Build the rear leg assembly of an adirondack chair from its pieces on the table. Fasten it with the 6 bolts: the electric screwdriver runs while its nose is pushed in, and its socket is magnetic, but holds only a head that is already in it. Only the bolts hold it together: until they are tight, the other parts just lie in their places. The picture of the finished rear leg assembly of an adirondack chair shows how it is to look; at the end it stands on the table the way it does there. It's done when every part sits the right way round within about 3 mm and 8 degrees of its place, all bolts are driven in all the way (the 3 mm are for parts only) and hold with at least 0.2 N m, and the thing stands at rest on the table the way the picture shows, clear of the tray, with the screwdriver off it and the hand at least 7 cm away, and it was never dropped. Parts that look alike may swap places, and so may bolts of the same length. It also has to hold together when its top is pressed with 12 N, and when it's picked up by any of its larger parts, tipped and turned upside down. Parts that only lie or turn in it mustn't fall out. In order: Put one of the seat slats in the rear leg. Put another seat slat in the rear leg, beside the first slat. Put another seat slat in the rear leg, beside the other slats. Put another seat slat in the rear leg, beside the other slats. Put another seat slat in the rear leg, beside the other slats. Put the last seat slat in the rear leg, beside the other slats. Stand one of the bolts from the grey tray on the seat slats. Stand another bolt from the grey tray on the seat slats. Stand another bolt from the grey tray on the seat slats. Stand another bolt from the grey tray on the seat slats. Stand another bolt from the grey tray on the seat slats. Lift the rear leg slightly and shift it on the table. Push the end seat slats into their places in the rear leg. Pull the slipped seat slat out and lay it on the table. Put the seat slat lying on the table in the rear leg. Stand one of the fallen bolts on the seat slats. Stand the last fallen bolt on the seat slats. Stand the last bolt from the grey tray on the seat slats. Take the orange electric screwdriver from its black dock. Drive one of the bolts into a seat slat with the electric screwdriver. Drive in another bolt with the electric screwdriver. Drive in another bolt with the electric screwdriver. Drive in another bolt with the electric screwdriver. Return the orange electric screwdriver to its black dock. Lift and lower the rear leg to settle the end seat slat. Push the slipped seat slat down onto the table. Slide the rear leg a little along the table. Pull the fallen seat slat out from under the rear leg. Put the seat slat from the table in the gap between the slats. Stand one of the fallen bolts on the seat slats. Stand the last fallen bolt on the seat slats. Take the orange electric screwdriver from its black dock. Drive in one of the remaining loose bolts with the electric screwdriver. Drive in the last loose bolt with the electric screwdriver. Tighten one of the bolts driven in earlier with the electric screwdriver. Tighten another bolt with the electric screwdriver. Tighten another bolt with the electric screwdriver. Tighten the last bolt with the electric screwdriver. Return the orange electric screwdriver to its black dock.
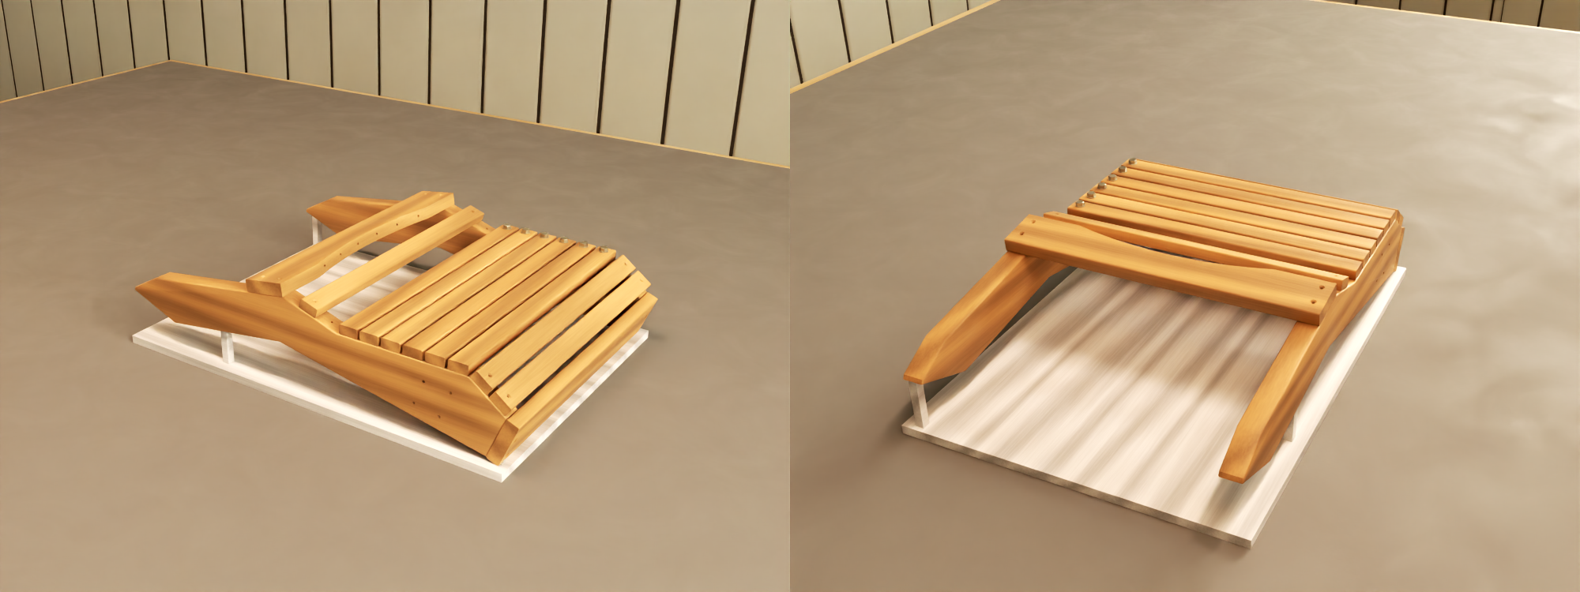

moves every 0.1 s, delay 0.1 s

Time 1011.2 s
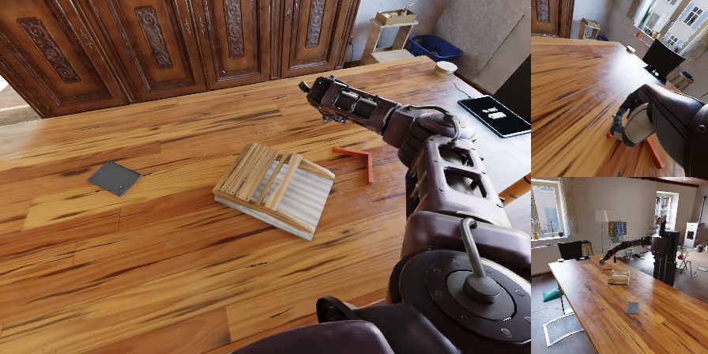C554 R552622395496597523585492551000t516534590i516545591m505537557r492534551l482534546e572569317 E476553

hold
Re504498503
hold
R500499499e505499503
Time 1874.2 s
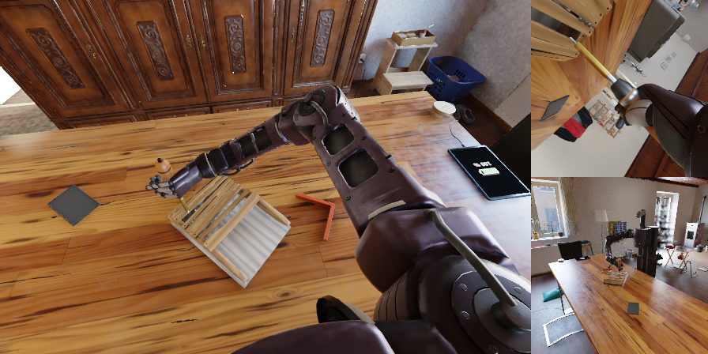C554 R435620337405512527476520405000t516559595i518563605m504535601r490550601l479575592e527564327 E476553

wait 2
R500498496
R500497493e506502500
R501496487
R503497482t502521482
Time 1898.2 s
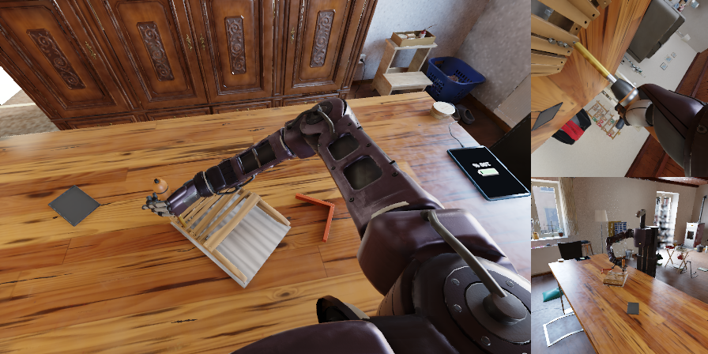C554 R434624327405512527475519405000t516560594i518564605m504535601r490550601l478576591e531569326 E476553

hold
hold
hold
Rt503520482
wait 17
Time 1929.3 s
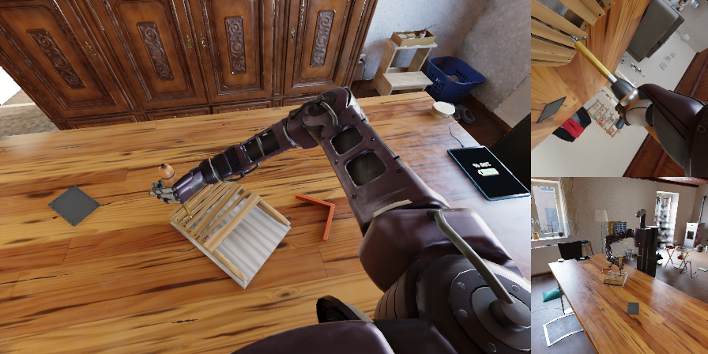C554 R437620334404511527475519405000t516559594i518564605m504535601r490550601l478575591e531565327 E476553

hold
hold
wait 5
R498499499t503521481
R494499498
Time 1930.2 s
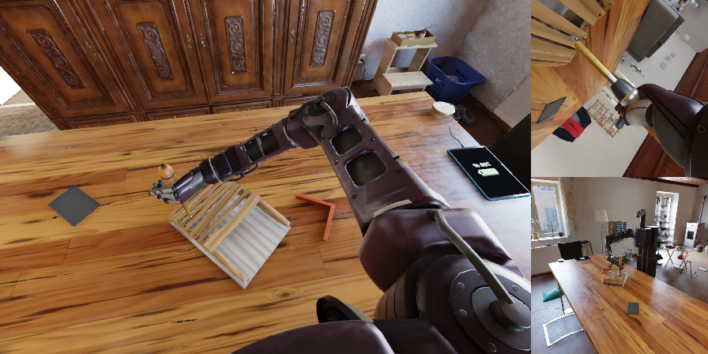C554 R437620334404511527475519405000t516559594i518564605m504535601r490550601l478576591e531565327 E476553

R489498497
R482498495t503520482
R478498495
R480500495
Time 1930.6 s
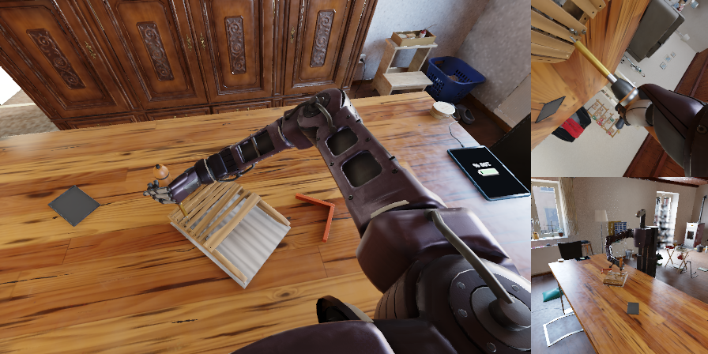C554 R434620333404511527475519405000t516560594i518564605m504535601r490550601l478576591e528566326 E476553

R485501496
R491502497
R495501498
hold
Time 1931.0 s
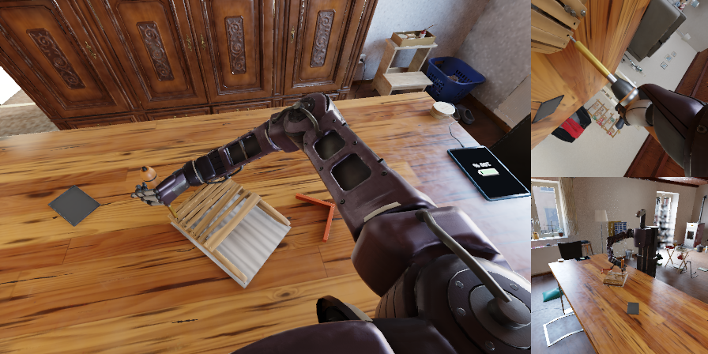C554 R427621332404511527475519405000t516560594i518564605m504535601r490550601l478576591e523567325 E476553

Rt503520483
hold
hold
Rt503520482
Ri501491500
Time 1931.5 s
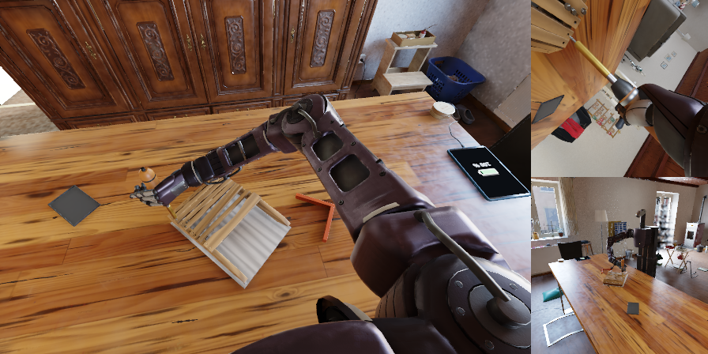C554 R427621332404511527475519405000t516560594i518564605m504535601r490550601l478576591e522567325 E476553

hold
Ri500490499
hold
hold
Rt502520483
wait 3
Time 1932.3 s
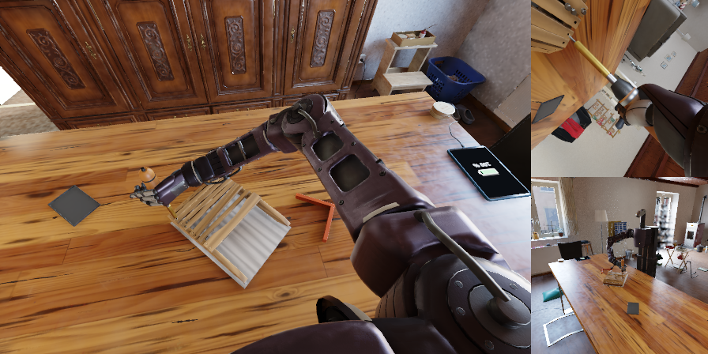C554 R427621332404511527475519405000t516559594i518563605m504535601r490550601l478576591e522567325 E476553

Ri500491499
hold
hold
Rt503520482
hold
hold
Rt503520483
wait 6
Rl501502499
hold
hold
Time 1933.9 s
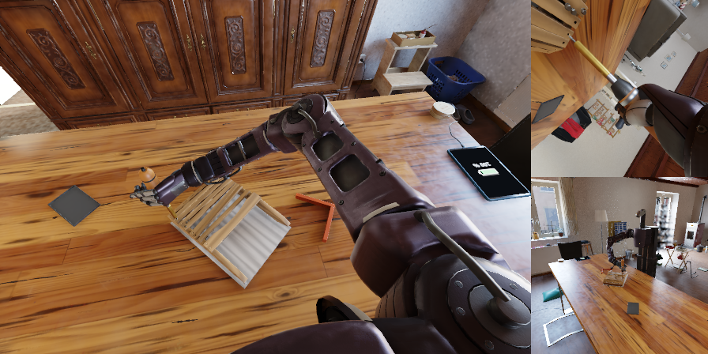C554 R427621332404511527475519405000t516559594i518564605m504535601r490550601l479577591e522567325 E476553

hold
hold
hold
hold
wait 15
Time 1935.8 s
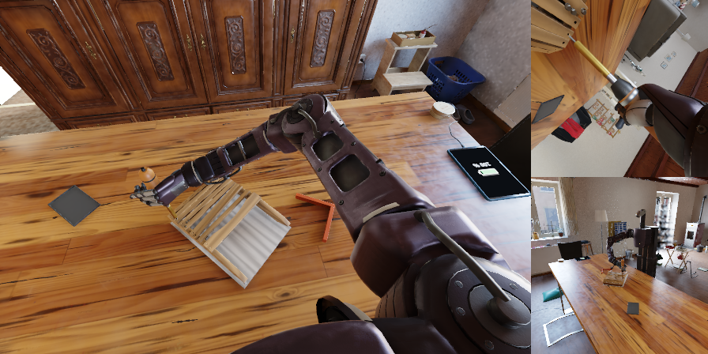C554 R427621332404511527475519405000t516559594i518564605m504535601r490550601l479577591e522567325 E476553

hold
hold
hold
hold
Ri499491499
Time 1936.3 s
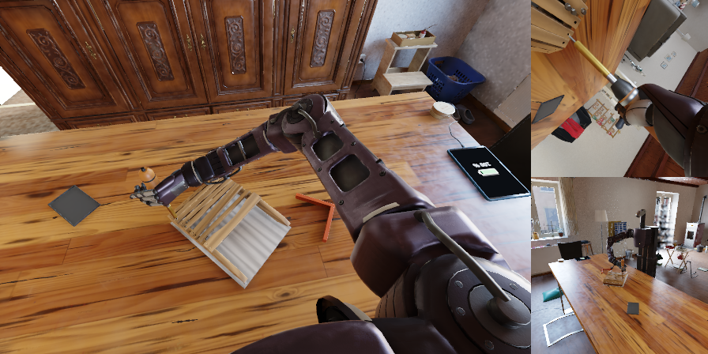C554 R427621332404511527475519405000t516559594i518564605m504535601r490550601l479577591e522567325 E476553

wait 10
R500499498
R500498498
R500499498
R500500498
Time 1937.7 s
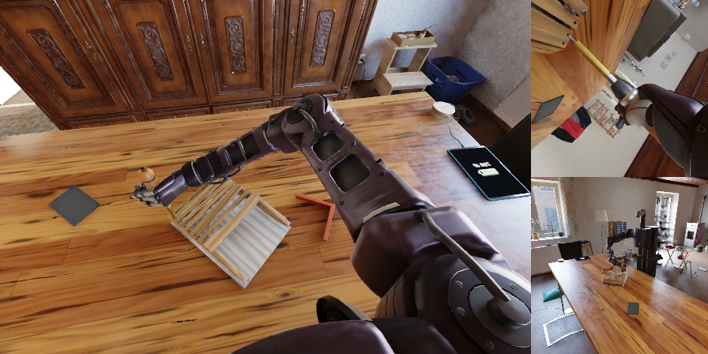C554 R427621332404511527475519405000t516559594i518564605m504535601r490550601l479577591e523567325 E476553

R500502498
R500502499
R500502499
R500502499
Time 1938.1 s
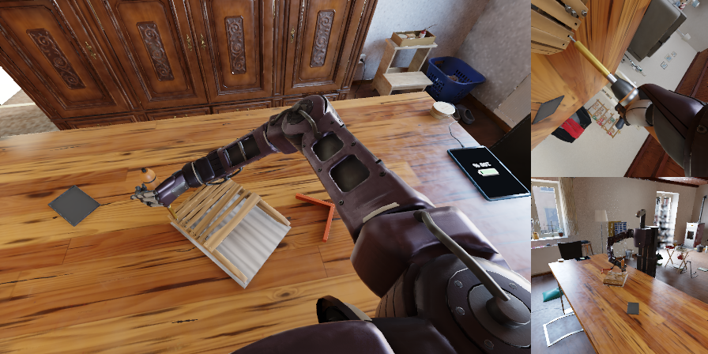C554 R427622332404511527475519405000t516559594i518564605m504535601r490550601l479577591e522568325 E476553

R500502499
R499502499
R499501499
R499501499l500502499
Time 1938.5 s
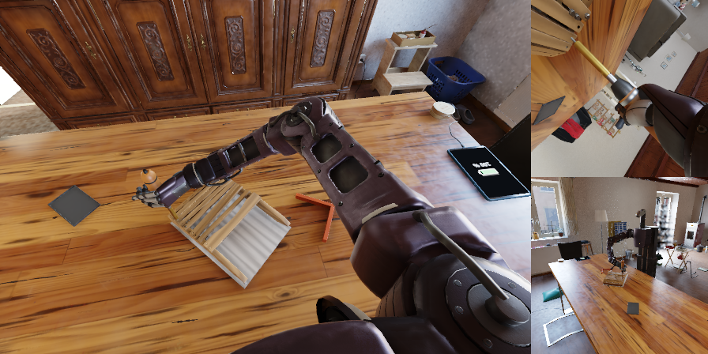C554 R427623332404511527475519405000t516559594i518564605m504535601r490550601l479577591e522569325 E476553

hold
hold
hold
Rl500502499
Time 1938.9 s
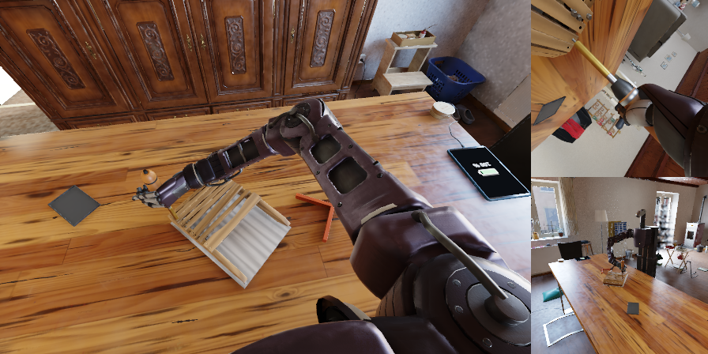C554 R427623332404511527475519405000t516559594i518564605m504535601r490550601l479576591e522569325 E476553

hold
hold
hold
Rl500502499
R500499498
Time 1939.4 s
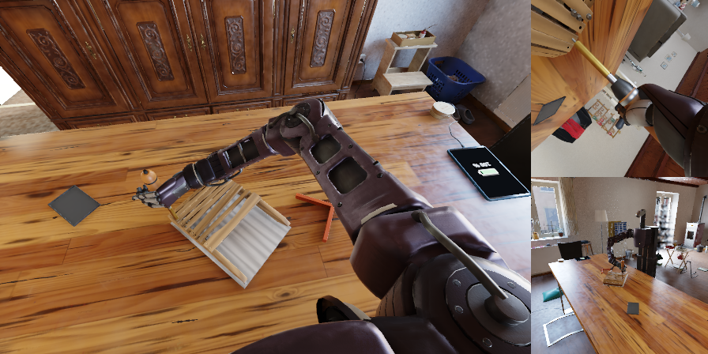C554 R427623332404511527475519405000t516559594i518564605m504535601r490550601l478576591e522569325 E476553

hold
R501499497
hold
R501499497l500502499
R501499497
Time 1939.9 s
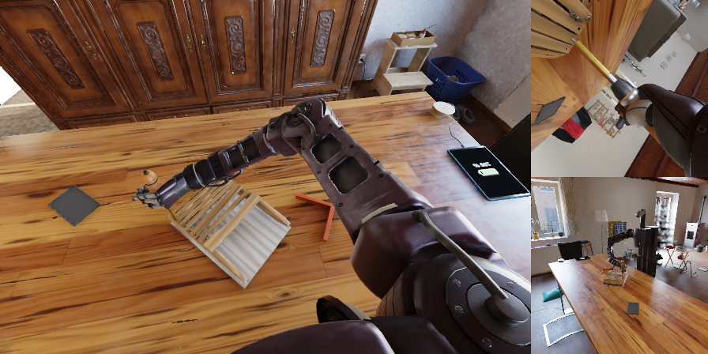C554 R427623332404511527475519405000t516559594i518564605m504535601r490550601l478575591e522569325 E476553

hold
R501499498
hold
R500499498
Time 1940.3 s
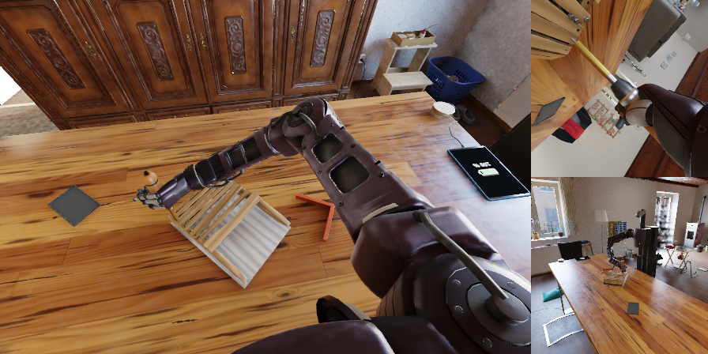C554 R428623331404511527475519405000t516559594i518564605m504535601r490550601l478575592e523569325 E476553

hold
R499500498
R499501499
Rl501502499
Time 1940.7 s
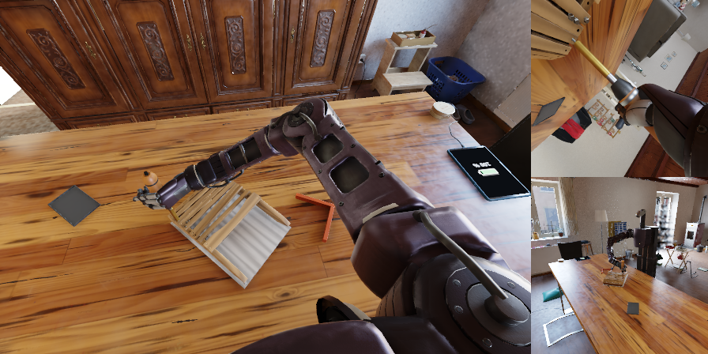C554 R428623331404511527475519405000t516559594i518564605m504535601r490550601l478575592e523569325 E476553

R500501499l501502499
R500501498
R500502498i500490499l500503499
R500502499
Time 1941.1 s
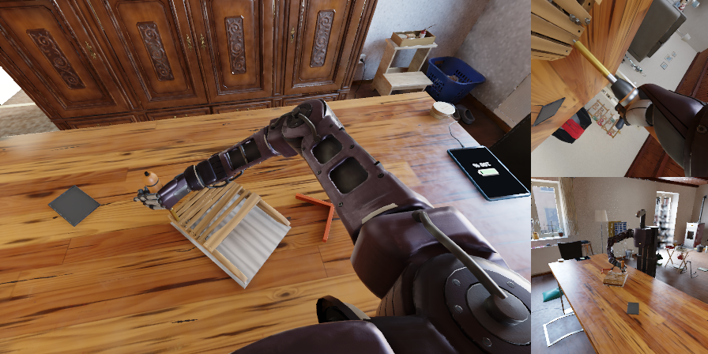C554 R428624331404511527475519405000t516559594i518564605m504535601r490550601l479574592e523569325 E476553

hold
R500502499i500491499
hold
hold
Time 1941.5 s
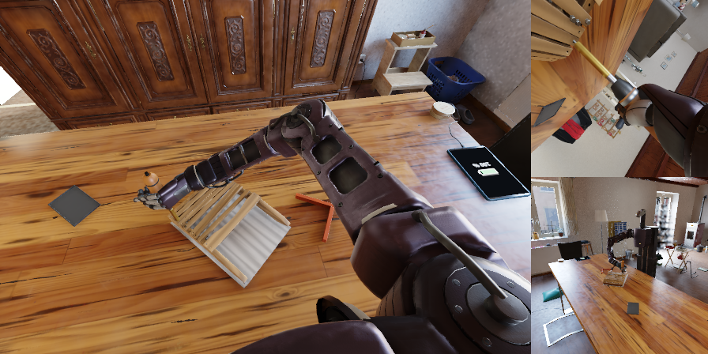C554 R428624331404512527475519405000t516559594i518564605m504535601r490550601l478576591e522569325 E476553

hold
hold
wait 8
Rl501502499
hold
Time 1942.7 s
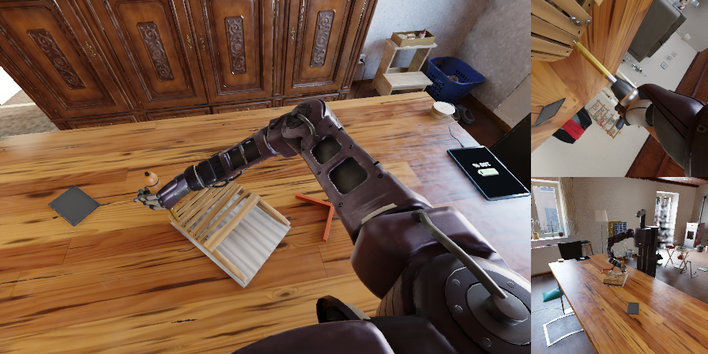C554 R428624331404512527475519405000t516559594i518564605m504535601r490550601l478576591e522569325 E476553

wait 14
Rt503521482
hold
hold
hold
hold
hold
hold
hold
hold
hold
hold
hold
hold
hold
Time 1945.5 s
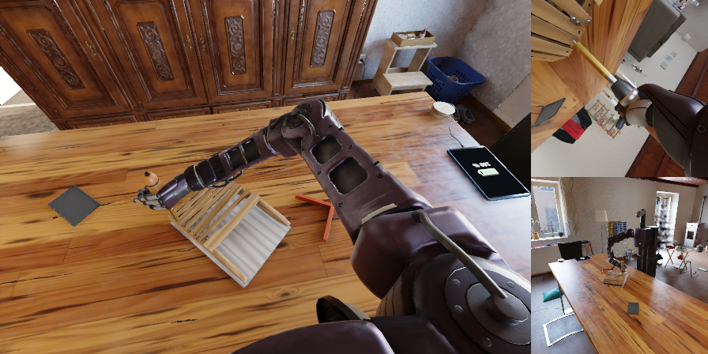C554 R428624331404512527475519405000t516559594i518563605m504535601r490550601l479577591e522569325 E476553

Rt503521481
hold
hold
Rt503520482l500502499
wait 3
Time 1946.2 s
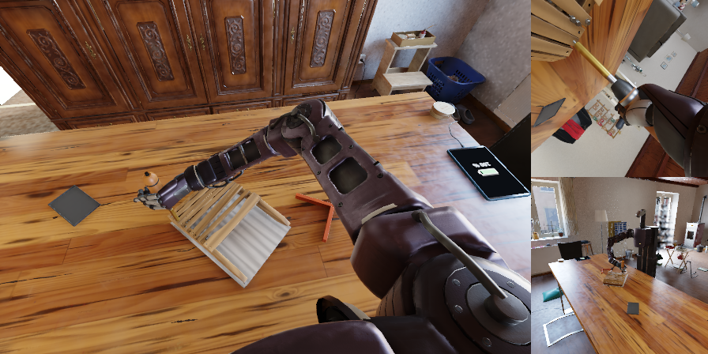C554 R428624331404512527475519405000t516560594i518564605m504535601r490550601l478576591e522569325 E476553

Rl500502499
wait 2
Rt503520483
R500502499l501502499
R500503499
R500504499
hold
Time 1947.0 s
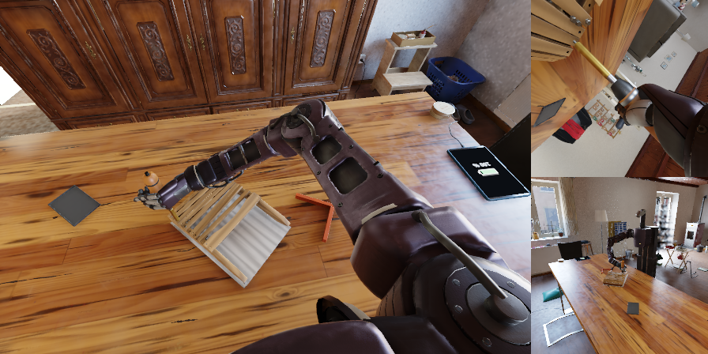C554 R428624331404512527475519405000t516559594i518563605m504535601r490550601l479575591e522569325 E476553

hold
R500503499
hold
hold
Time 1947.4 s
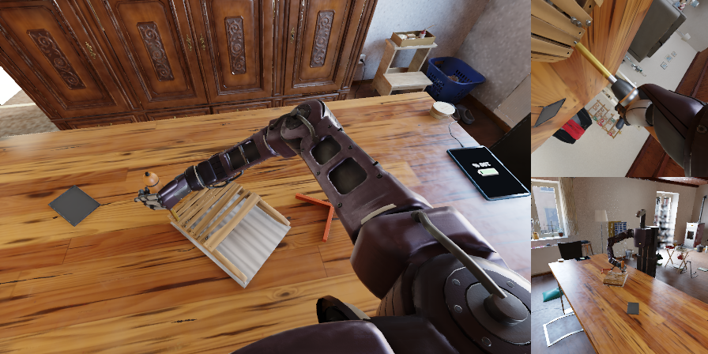C554 R428625332404512527475519405000t516559594i518563605m504535601r490550601l479575591e522570325 E476553

Rl500502499
R500502498
hold
R500502498
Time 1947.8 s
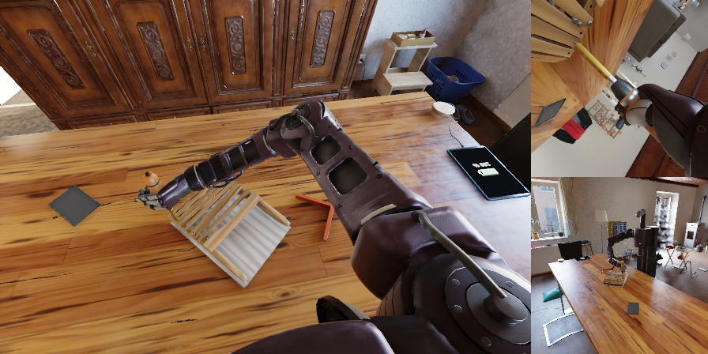C554 R428625332404512527475519405000t516559594i518563605m504535601r490550601l479575592e522570325 E476553

hold
hold
R501502498
hold
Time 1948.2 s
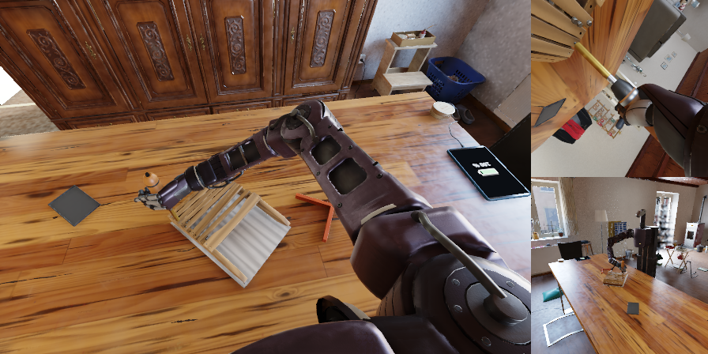C554 R428625331404512527475519405000t516559594i518563605m504535601r490550601l479575592e522570325 E476553

Rt503521482
R500501499
hold
R500502499
hold
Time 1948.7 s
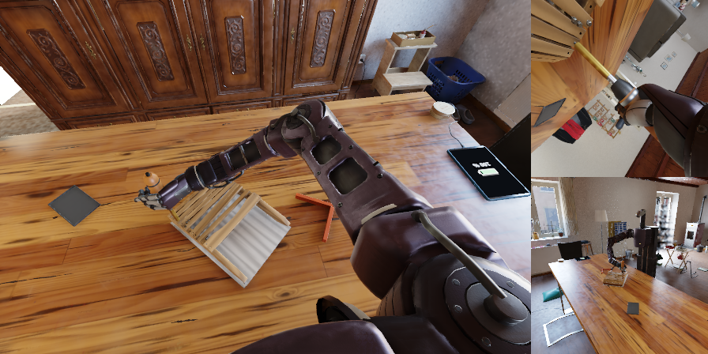C554 R428625331404512527475519405000t516559594i518563605m504535601r490550601l479575592e522570325 E476553

hold
hold
Ri499491499
hold
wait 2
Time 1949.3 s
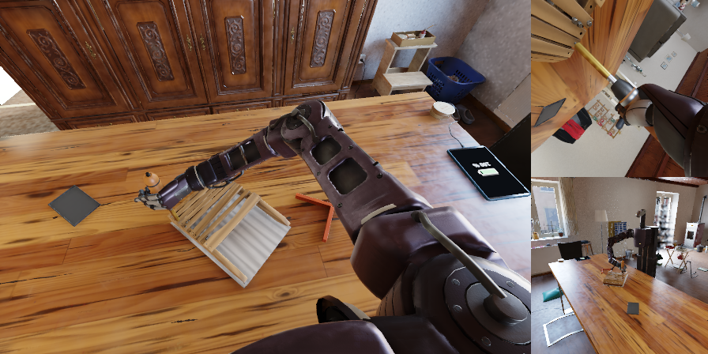C554 R428625332404512527475519405000t516559594i517563605m504535601r490550601l478575591e522570325 E476553

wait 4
R500502498
R500503498
R500504498
hold
hold
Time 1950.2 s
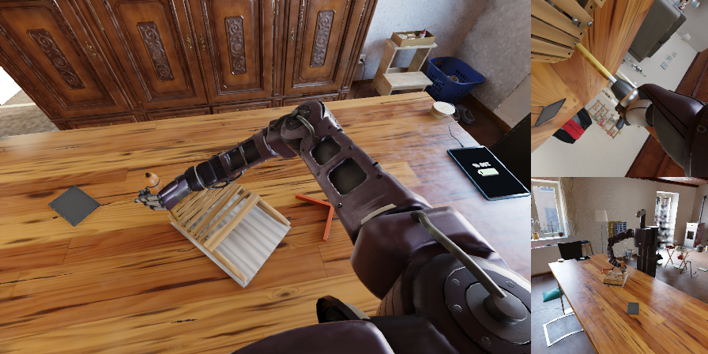C554 R428625331404512527475519405000t516559594i517563605m504535601r490550601l478576591e522570325 E476553

Rl500502499
Rt504521481
hold
hold
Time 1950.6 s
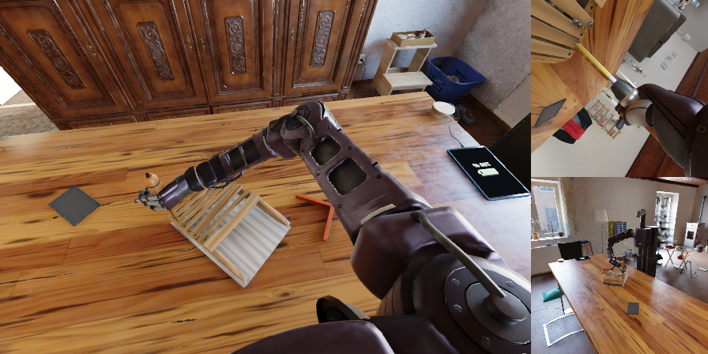C554 R428625331404512527475519405000t516559594i517564605m504535601r490550601l478575591e522570325 E476553

Rt504520482
hold
hold
hold
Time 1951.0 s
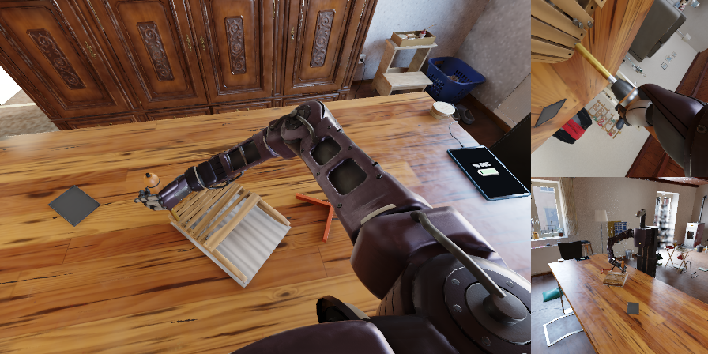C554 R428625331404512527475519405000t516560594i517564605m504535601r490550601l478575591e522570325 E476553

hold
hold
hold
hold
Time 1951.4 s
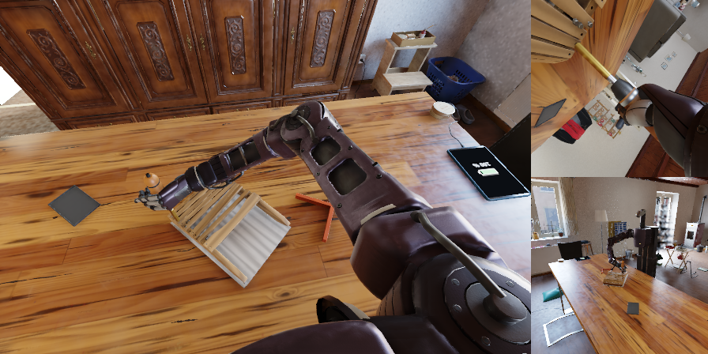C554 R428625331404512527475519405000t516560594i517564605m504535601r490550601l478575591e522570325 E476553

Rt503520483
hold
hold
hold
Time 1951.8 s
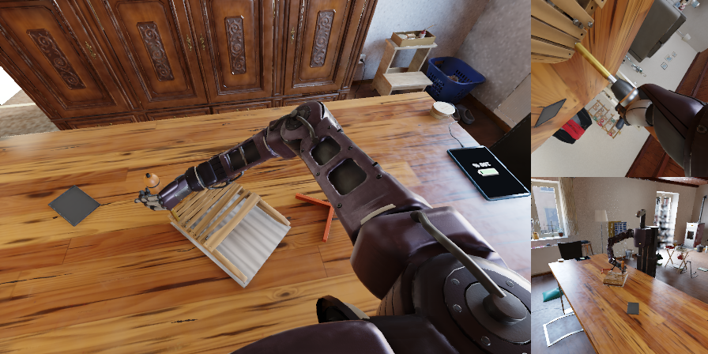C554 R428625331404512527475519405000t516559594i517563605m504535601r490550601l478576591e522570325 E476553

Ri500491499
hold
hold
hold
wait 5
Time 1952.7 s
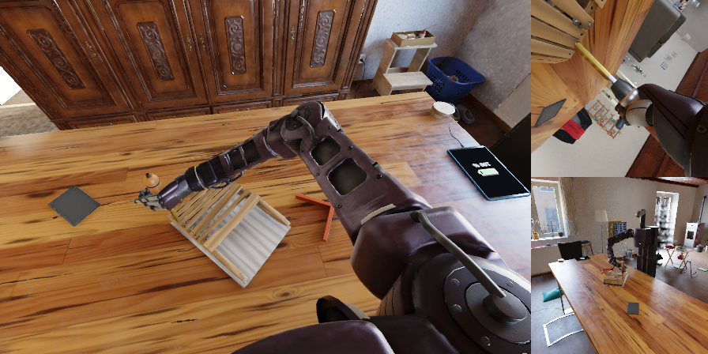C554 R428625331404512527475519405000t516559594i517563605m504535601r490550601l478576591e522570325 E476553

hold
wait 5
Rm500496499
hold
Rm500496498l501502499
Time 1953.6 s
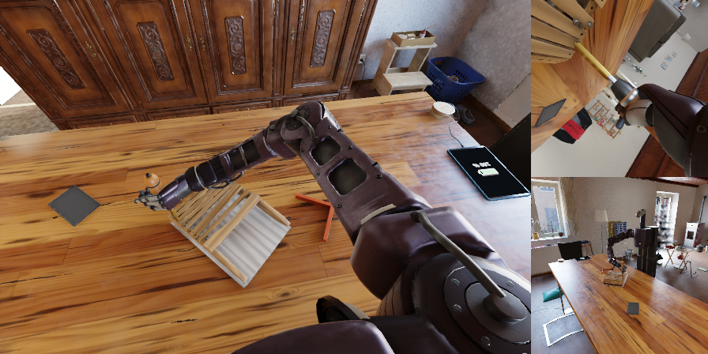C554 R428625331404512527475519405000t516559594i517563605m504535601r490550601l478577591e522570325 E476553

Rm500495497
hold
hold
hold
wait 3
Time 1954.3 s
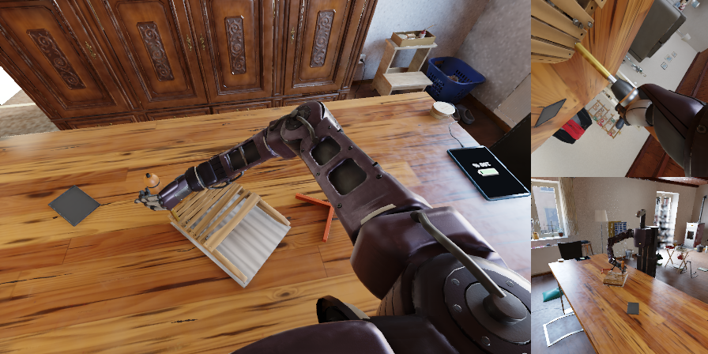C554 R428625331404512527475519405000t516559594i517563605m504535602r490550601l478576591e522570325 E476553

hold
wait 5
Rm500495497
hold
hold
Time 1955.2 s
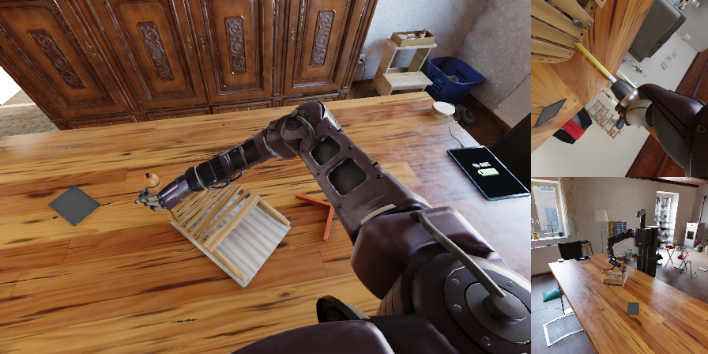C554 R428625331404512527475519405000t516559594i517563605m504535602r490550601l478577591e522570325 E476553

Rm500496498
hold
hold
hold
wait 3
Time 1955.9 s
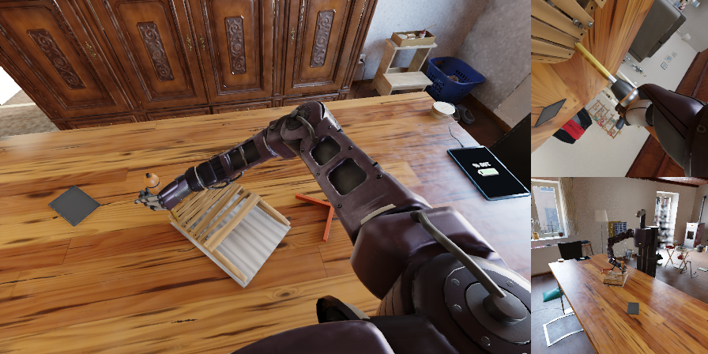C554 R428625331404512527475519405000t516559594i517563605m504535601r490550601l478577591e522570325 E476553

R500500499
R500499499
R500498499
R500498499
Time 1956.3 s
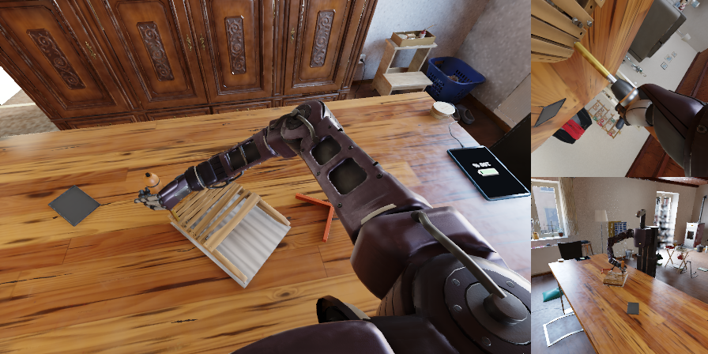C554 R428625331404512527475519405000t516559594i517563605m504535601r490550601l478577591e522570325 E476553

R500497498
R500496498
R499495498
hold
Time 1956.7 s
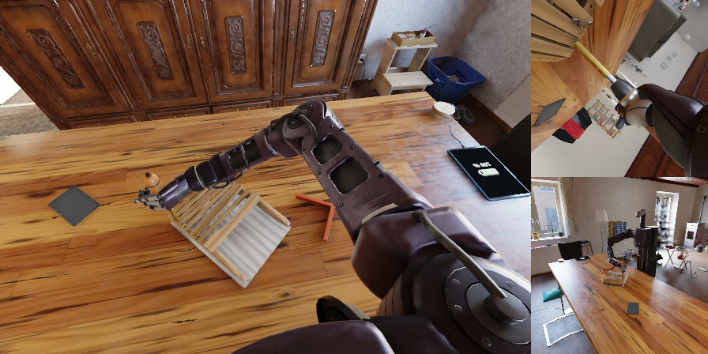C554 R428624331404511527475519405000t516559594i518563605m504535601r490550601l478577591e523570325 E476553

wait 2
R500499499
Rm500495497
Ri500491499
hold
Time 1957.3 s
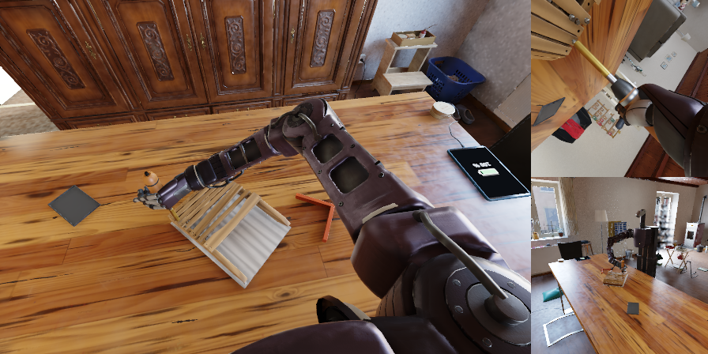C554 R428624331404511527475519405000t516559594i518563605m504535601r490550601l478577591e523569325 E476553

Rm500496498
Rt504521482
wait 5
R500498499
R504496499
R511495499500500500500
R517496498
R518499499
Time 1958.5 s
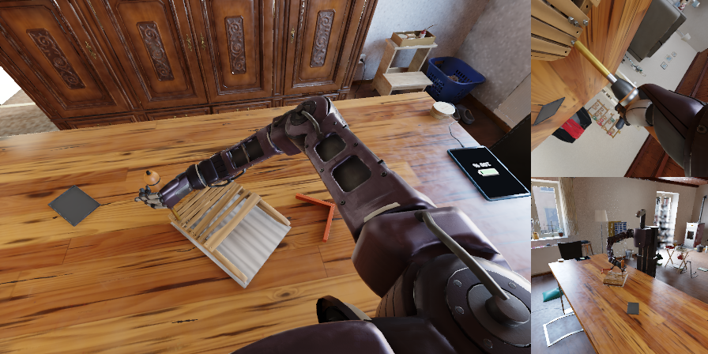C554 R430623331404511527475519405000t516559594i518564605m504535601r490550601l478577591e525568326 E476553

R513500499e514503501
R507500499
R503500499
R501500498499500500500
